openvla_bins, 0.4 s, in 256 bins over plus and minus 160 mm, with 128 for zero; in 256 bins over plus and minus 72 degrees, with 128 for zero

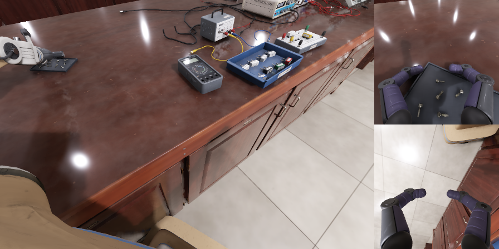R 493 137 269, 0 64 77, -79 -47 39, 39, tips 0 -28 130, 0 27 131. L -596 -287 718, -36 -29 88, 91 -32 27, 49, tips 0 32 131, 0 -34 132. Base. Head 28 50. Camera 373, 0 -64 -77

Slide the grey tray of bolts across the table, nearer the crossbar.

128 128 128 128 128 128 78 128 128 128 128 128 128 137 136 121 128 128 128 39 128 120 125 128 142 123 128 128 128 128 128
